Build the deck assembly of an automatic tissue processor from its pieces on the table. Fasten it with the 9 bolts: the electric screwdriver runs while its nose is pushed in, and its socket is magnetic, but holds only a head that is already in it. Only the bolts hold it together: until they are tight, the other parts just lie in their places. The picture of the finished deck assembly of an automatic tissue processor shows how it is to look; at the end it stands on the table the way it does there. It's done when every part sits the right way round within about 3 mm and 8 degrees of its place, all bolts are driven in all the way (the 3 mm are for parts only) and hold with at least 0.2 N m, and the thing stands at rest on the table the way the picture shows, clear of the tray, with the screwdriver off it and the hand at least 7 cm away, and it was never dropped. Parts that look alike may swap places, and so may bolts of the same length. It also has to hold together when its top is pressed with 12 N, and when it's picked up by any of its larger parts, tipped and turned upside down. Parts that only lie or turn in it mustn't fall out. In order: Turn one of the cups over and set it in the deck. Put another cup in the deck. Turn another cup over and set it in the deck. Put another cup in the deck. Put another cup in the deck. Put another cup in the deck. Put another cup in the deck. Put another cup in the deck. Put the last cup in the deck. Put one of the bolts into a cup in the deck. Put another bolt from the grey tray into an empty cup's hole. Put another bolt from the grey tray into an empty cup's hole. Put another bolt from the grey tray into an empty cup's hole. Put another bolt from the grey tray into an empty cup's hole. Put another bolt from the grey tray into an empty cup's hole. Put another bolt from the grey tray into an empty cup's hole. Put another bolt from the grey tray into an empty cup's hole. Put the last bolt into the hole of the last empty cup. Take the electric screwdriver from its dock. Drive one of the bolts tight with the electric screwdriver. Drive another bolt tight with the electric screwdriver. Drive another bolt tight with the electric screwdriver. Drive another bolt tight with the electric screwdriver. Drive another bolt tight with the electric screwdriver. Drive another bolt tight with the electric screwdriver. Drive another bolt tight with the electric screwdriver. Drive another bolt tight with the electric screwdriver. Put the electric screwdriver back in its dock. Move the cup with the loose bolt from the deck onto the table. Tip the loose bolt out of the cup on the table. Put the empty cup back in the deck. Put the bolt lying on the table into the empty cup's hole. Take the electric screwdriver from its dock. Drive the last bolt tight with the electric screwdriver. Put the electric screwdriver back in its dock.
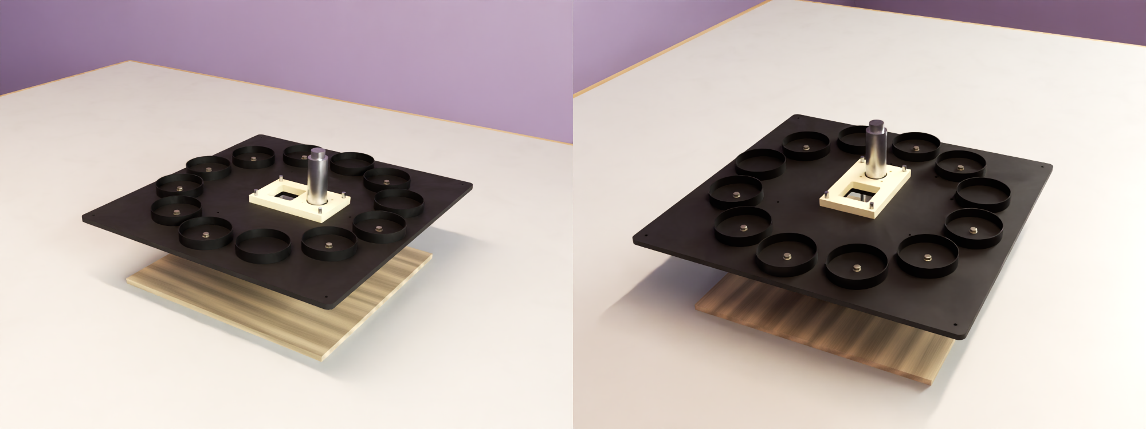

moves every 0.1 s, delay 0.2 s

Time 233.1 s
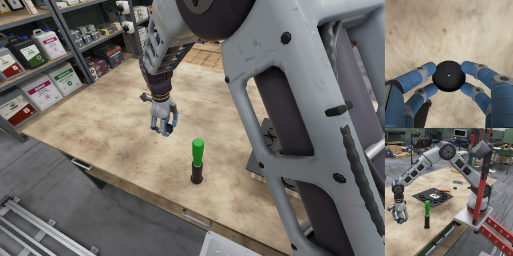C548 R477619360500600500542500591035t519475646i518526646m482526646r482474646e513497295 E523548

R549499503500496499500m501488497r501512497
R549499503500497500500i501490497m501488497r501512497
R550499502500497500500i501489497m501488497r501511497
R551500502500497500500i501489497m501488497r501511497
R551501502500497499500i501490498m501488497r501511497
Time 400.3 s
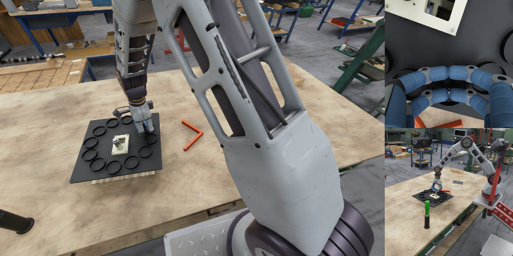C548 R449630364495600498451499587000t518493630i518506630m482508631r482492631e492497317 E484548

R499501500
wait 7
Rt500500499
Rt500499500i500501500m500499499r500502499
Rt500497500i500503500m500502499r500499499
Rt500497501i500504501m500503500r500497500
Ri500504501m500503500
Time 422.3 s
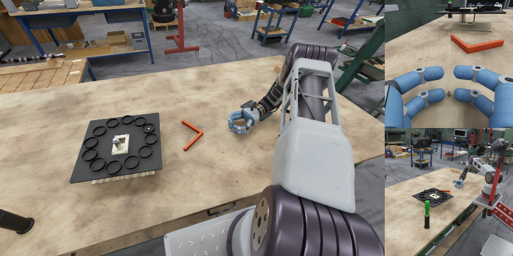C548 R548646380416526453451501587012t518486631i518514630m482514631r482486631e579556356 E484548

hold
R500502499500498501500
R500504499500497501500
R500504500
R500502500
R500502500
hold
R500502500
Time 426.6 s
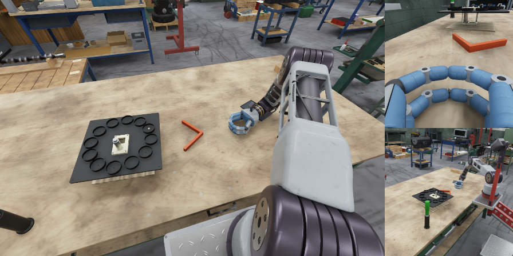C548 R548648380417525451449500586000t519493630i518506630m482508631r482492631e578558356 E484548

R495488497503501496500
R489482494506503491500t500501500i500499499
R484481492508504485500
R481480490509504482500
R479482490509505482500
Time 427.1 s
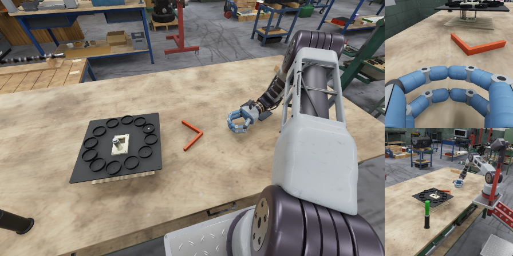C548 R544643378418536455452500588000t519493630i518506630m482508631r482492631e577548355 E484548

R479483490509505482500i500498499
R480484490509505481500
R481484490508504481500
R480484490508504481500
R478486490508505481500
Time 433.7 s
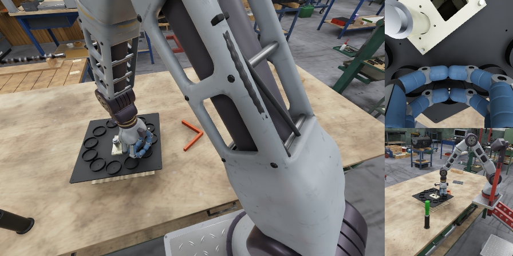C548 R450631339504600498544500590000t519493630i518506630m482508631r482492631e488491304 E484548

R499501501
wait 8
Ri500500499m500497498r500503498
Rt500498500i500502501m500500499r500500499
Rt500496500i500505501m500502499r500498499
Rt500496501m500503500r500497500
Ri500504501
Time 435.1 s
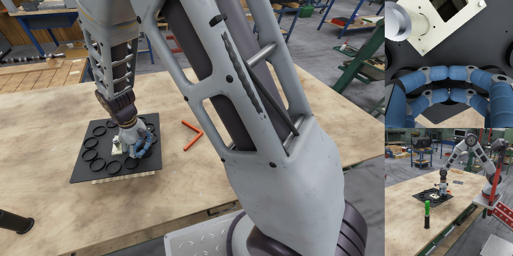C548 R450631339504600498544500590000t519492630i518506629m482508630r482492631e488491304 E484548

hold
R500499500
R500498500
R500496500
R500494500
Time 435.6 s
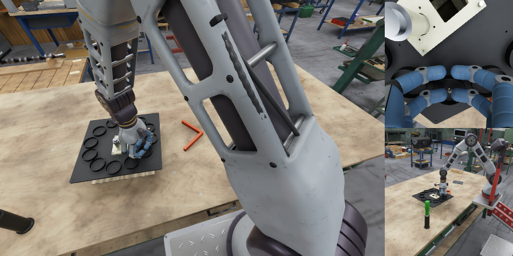C548 R450631339504600498544500590006t519489631i518511631m482511631r482489631e488491304 E484548

R500495500
hold
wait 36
R500499500
R502496502
R505491504500501500500
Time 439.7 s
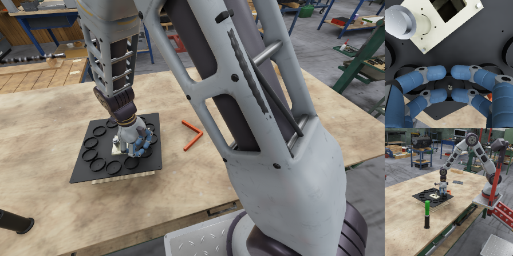C548 R450629339504600498544500590006t519489631i518511631m482511631r482489631e489490303 E484548

R513490509
R522491515501501501500
R530493520501502501500
R534495523501502501500
R537496525501502501500
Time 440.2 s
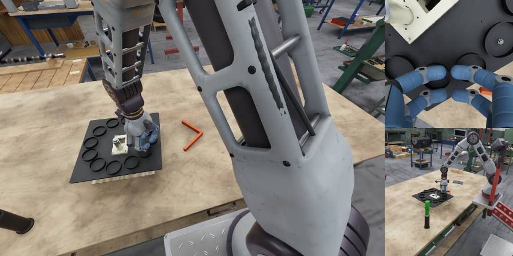C548 R457625344503600499546499589006t519489631i518511631m482511631r482489631e494487304 E484548

R540496527501503501500
R542497528501503501500
R542497529501503501500
R542497529502502501500
R541498529502502501500
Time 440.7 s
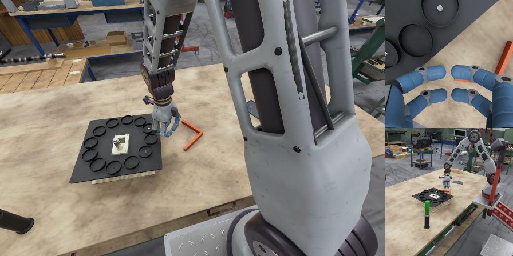C548 R478623358501600500550499587006t519489631i518511631m482511631r482489631e506485309 E484548

R541498529502503501500
R541498529501503500500
R541498529501503500500
R541499529502503501500
R541499529502502501500
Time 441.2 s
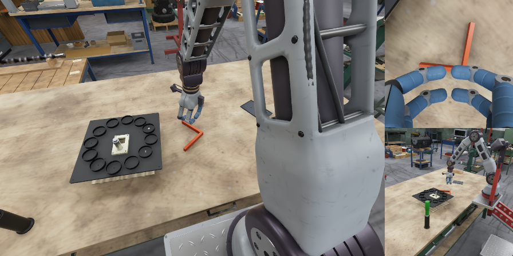C548 R501622373499600503554498584006t519489631i518511631m482511631r482489631e519485315 E484548

R542501529502502501500
R542501529502503501500
R542502528502503500500
R541504528501503500500
R541507529501503501500
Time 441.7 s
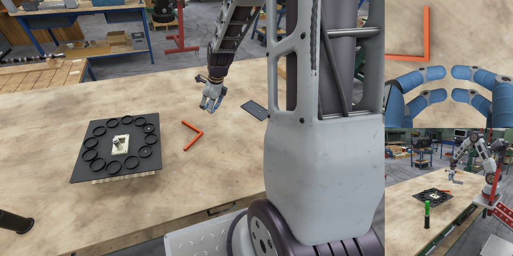C548 R523621389496600506558497581006t519489631i518511631m482511631r482489631e531488322 E484548

R541510529502503501500
R540512528502502501500
R539515527502502501500
R538518527502503500500t500501500i500499500m500499500r500501500
R537522526502503500500
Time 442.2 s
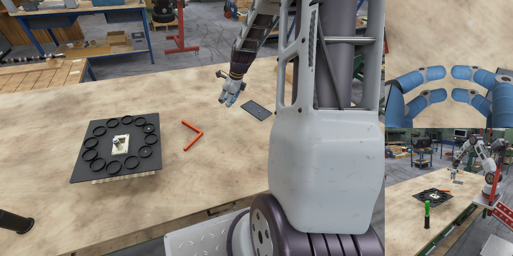C548 R545626404495600508562497578006t519489631i518511631m482511631r482489631e543495332 E484548

R537525526
R537526525501502501500
R536525524502503501500
R537524524
R536525525502502500500
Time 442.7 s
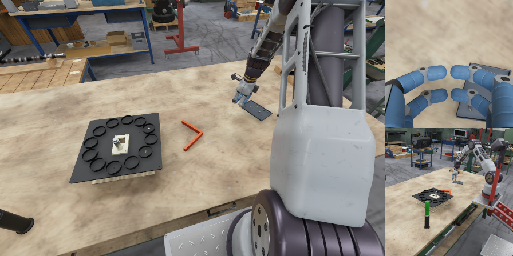C548 R565639417494599510566496575004t519490631i518510631m482510630r482490631e555509343 E484548

R530521521502502501500
R522515516
R512508509501501500500
R504504503
hold
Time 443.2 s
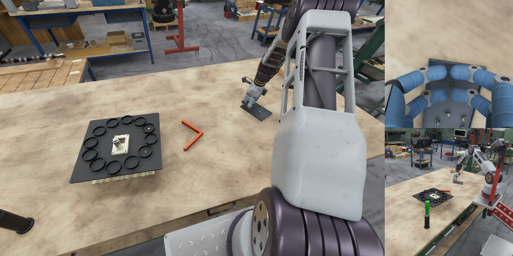C548 R581649428493599513568495573004t519490631i518510631m482510630r482490631e565525350 E484548

hold
hold
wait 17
R498501502
R496502503501499501500
R495504503
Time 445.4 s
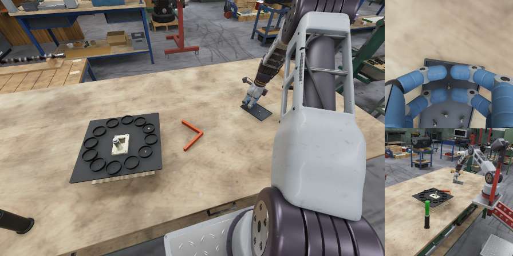C548 R581650428493599513568495573004t519490631i518510631m482510630r482490631e566526351 E484548

R497505502501499500500
R498505502
R500504501
hold
Rt500501500i500499500m500499500r500501500
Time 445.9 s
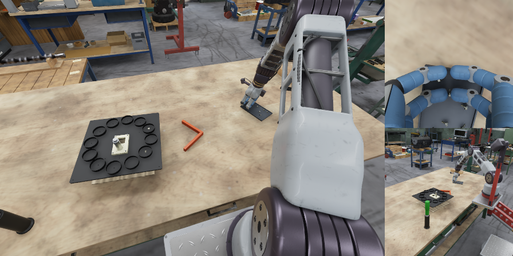C548 R580652429492599514567494574004t519490631i518510631m482510630r482490631e565528351 E484548

Rt500505500i500496500m500496500r500505500
Ri500495500m500495500
Rt500504500i500495500m500495500r500505500
Rt500502498i500497498m500497498r500503498
Ri500497498
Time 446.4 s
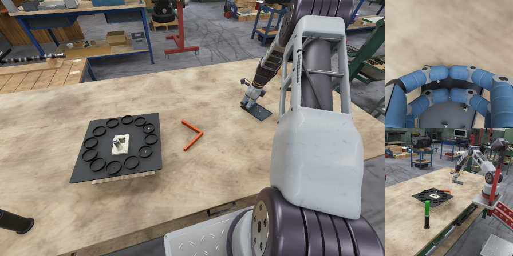C548 R580652429492599515567494574000t519494631i518508631m482507631r482493631e565528352 E484548

Rm500497497r500503497
Ri500497498
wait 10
R499498499500499500500
R497493496499498501500
R492488490498494501500
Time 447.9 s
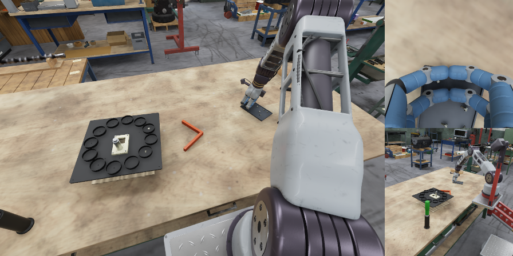C548 R580652429492599515567494574000t519494630i518506630m482507630r482493631e565528352 E484548

R484486478496487502500
R475488467494480502500
R470491460492476502500
R468495457491475502500
R468499456490474502500
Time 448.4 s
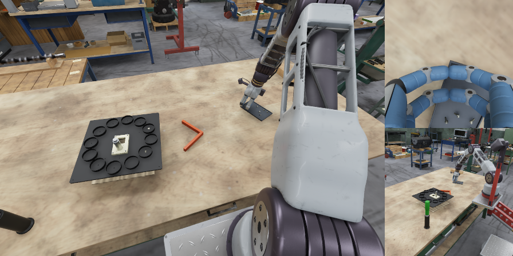C548 R573647420488599508553500585000t519494630i518506630m482507630r482493631e563521348 E484548

R468501456490474501500
R468503456490475500500
R469506456491475499500
R470511457491475498500
R473512462491477498500
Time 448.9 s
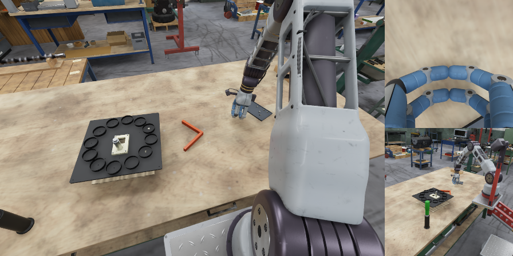C548 R555646397488598485509516598000t519494630i518506630m482507630r482493631e553513345 E484548

R479510471493483498500
R487506481496489499500
R494503491
R498501498499499500500
hold
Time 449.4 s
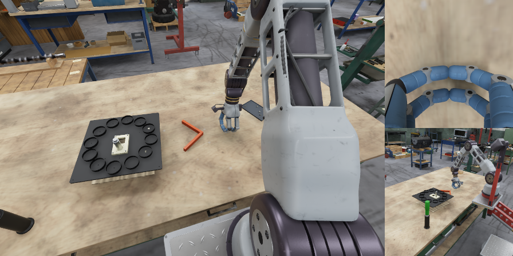C548 R543651379499596471475528593000t519494630i518506630m482507630r482493631e542512346 E484548

hold
hold
R500501500i500498499m500497499
R501502501t500501499r500503499
R501503502m500498499r500502499
R501503501
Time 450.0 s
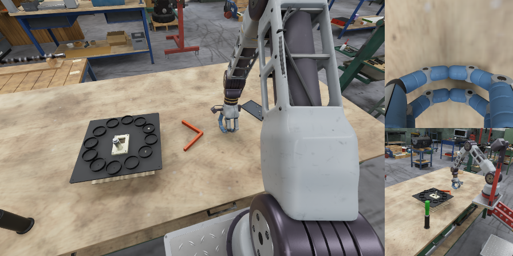C548 R542651378499595470474529592000t519494630i518506630m482507630r482493631e542512346 E484548

R500502500t500501500
R500501500i500499500
R500502500
R500502500i500499499
R500500500t500501499
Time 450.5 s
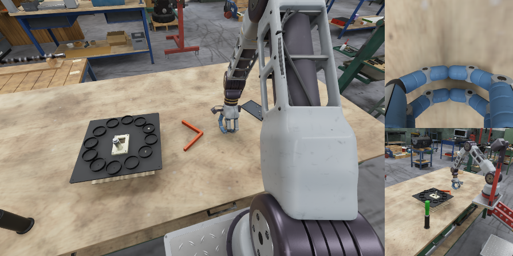C548 R543652379499595470474529592000t519493631i518507630m482507631r482493631e542513347 E484548

hold
hold
hold
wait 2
Rt500500499i500499500m500499500r500501499
Rt500498500i500502500m500502500r500499500
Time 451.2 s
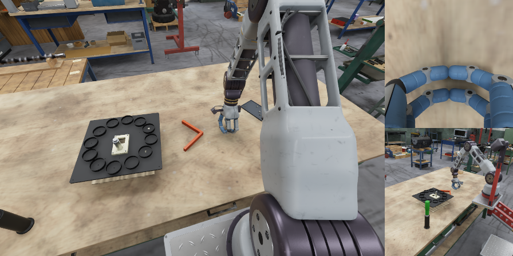C548 R543653379499595470474529592000t519493630i518507630m482507630r482493631e542513347 E484548

Rt500496500i500504500m500504500r500496500
hold
Rm500504500
Rm500503501r500499500
Rt500496500i500504500m500507501r500496500
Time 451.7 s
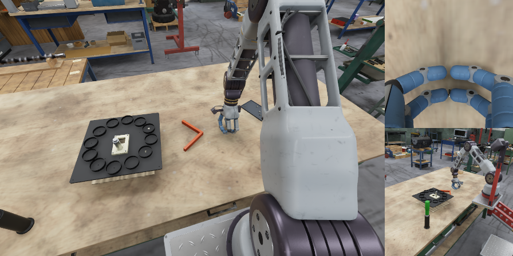C548 R543653379499595470474529592004t519490630i518510630m482509630r482490631e542513347 E484548

Ri500503500
R500499501t500497500m500507501r500497500
hold
R500500500
Rm500499500
Rm500498500
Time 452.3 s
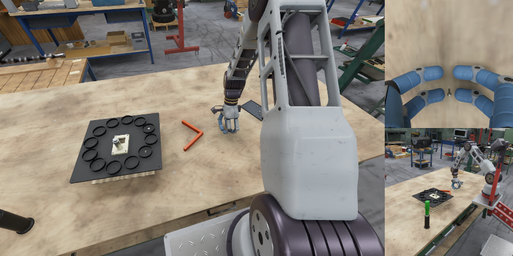C548 R543652379499595470474529592012t519486630i518514630m482516631r482486631e542513347 E484548

R500500500m500497500
Rm500497500
hold
Rm500499500
R500499500
R500498500500500504500
R501496500499500509500
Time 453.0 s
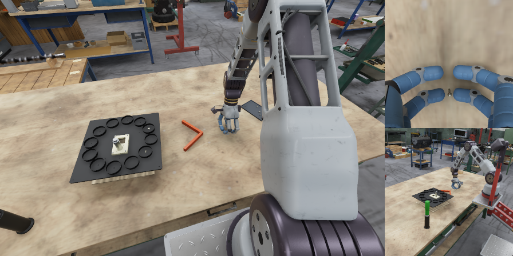C548 R543652379499595470474529592012t519486630i518514630m482514631r482486631e542513347 E484548

R503496500499501515500
R504496500499502521500
R505496500499502524500
R505496501499502525500
R505497501499503525500
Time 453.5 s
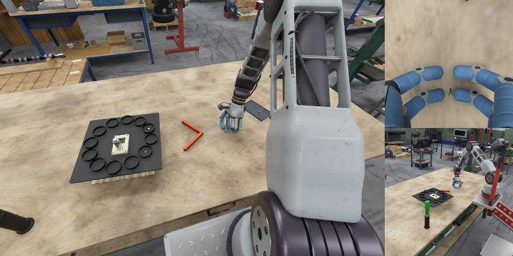C548 R543650379475592469469522592012t519486630i518514630m482514631r482486631e550513346 E484548

R506497502499503525500
R505498501498504525500
R505499501498504525500
R505500501497505525500
R506500501497505525500
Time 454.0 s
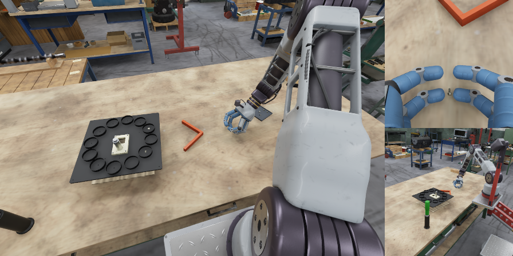C548 R545648380436571471467509594012t519486630i518514630m482514631r482486631e567523348 E484548

R506500501497505524500
R505501501496505523500
R504501501496504519500
R503501500497503514500
R501500499498502508500
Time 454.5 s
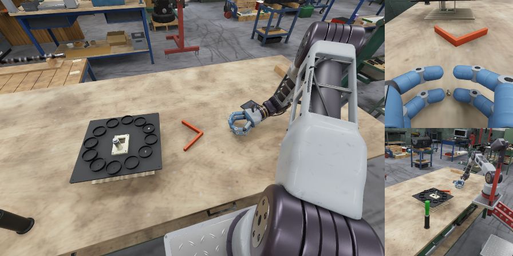C548 R547647380410535475473501596012t519486630i518514630m482514631r482486631e581542351 E484548

hold
R500500500
hold
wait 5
R500501500500497500500
R500501500501493500500
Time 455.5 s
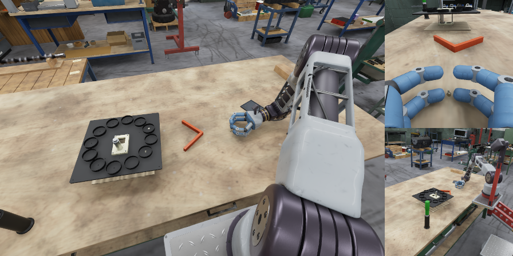C548 R547647380406526476475500597012t519486630i518514630m482514631r482486631e585549352 E484548

R499502500501491499500
R499502500500491499500
R499503500500493500500
R500502500500497500500
R500501500
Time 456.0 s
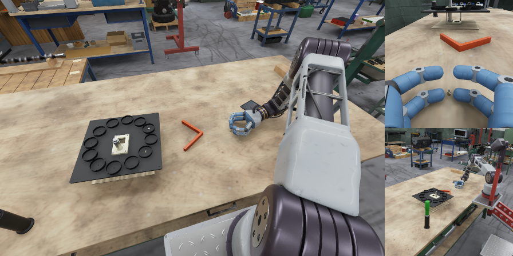C548 R547647380410527466465500593012t519486630i518514630m482514631r482486631e582552354 E484548

R500501500
R500502500
R500502500
R500500500
Rm500501500
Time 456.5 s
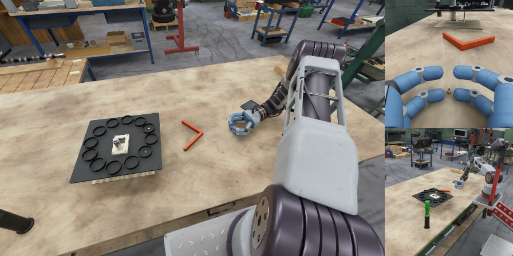C548 R547648380411527463462500593012t519486630i518514630m482514631r482486631e581553354 E484548

hold
hold
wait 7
R501500500499500502500
R501500500499500503500
hold
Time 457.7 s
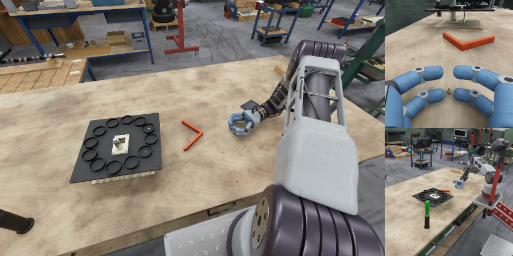C548 R547648380411527463462500593012t519486630i518514630m482514631r482486631e581553354 E484548

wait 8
Rt500502500i500499500m500498500r500502500
Rt500505500i500495500m500495500r500505500
hold
Rt500504500i500495500m500495500r500505500
Rt500504500i500495500m500495500r500506500
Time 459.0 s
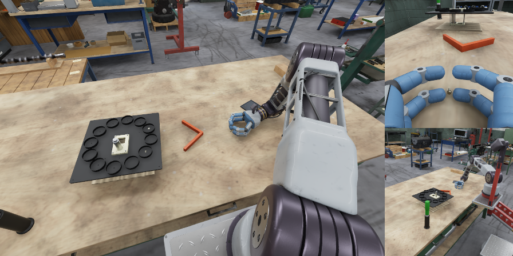C548 R547648380410524463462500593007t519489630i518511630m482512631r482488631e582555354 E484548

Ri500495500m500495500
Rt500504500m500495500r500505499
Rt500500499i500499499m500498498r500503498
R500501500t500501498i500496497m500495496r500506496
Rt500503497i500493495m500492494r500509494
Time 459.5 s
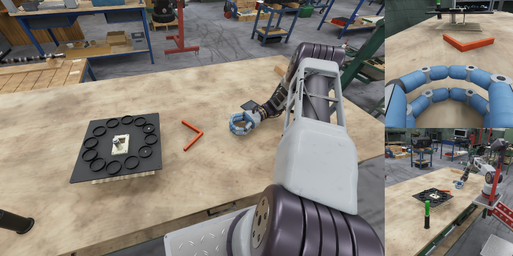C548 R547648380410524463462500593000t519493631i518506631m482508632r482492632e582555354 E484548

Rt500504497i500492495m500491494r500510494
Ri500493496
Rt500503498i500495497m500492495r500508495
Rt500502499i500496498m500493496r500507496
Ri500497498m500494496r500506496
Rt500501499i500498498
Ri500498499m500495497
Rt500501500r500505497
Ri500498499
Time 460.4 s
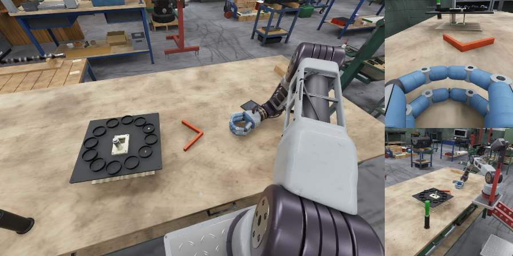C548 R547648380410524463462500593000t519493630i518505630m482508631r482492631e582555354 E484548

hold
Rm500496497
Rt500501499i500498499
Rm500496498
R498496500500500499500m500496498
R495489500501499498500r500504497
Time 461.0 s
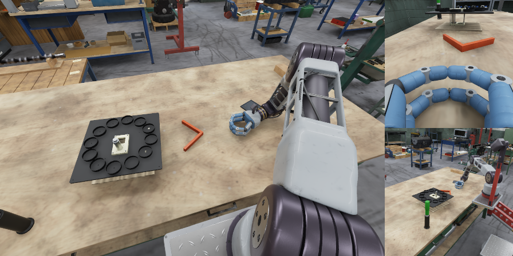C548 R547648380410524463462500593000t519492630i518505630m482508631r482492631e582555354 E484548

R488482499502498497500
R479478498503496494500
R470474498504495491500
R464472498505494489500
R460471498507493488500
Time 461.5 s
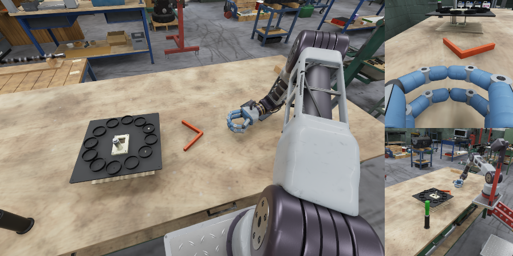C548 R542642380413530461459499591000t519492630i518505630m482508631r482492631e577545354 E484548

R456471498508493487500r500504498
R454472497508492486500
R452476496509492485500
R450481495510492485500
R448486495511491485500
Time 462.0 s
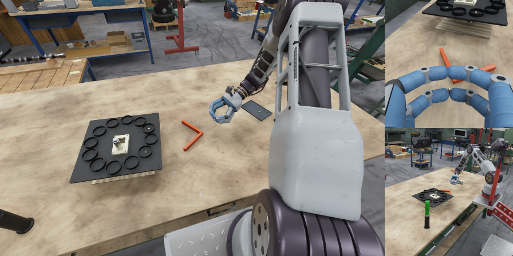C548 R521627379428554456448499585000t519492630i518505630m482508631r482492631e556519349 E484548

R447491495511491486500
R446494496512491486500
R445497496513491486500
R445499495514491486500
R446501495514491487500
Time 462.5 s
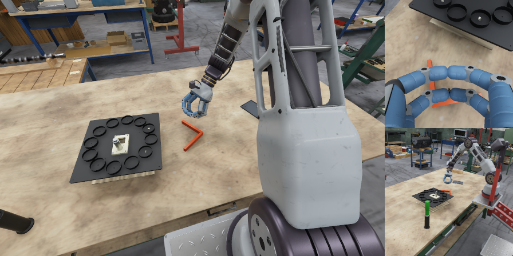C548 R494621377453579460435500576000t519492630i518505630m482508631r482492631e530503338 E484548

R447503495514491487500
R447505495515491488500
R446506494515491489500
R447507493516491489500
R448509493516491489500
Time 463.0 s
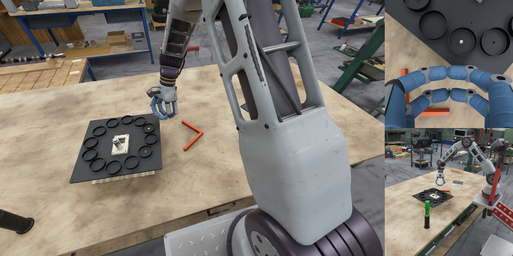C548 R466623375480595476423500564000t519492630i518505630m482508631r482492631e507498327 E484548

R455508494514492491500
R465506496511494494500
R479503498507497497500
R491502499
R499501500501499500500
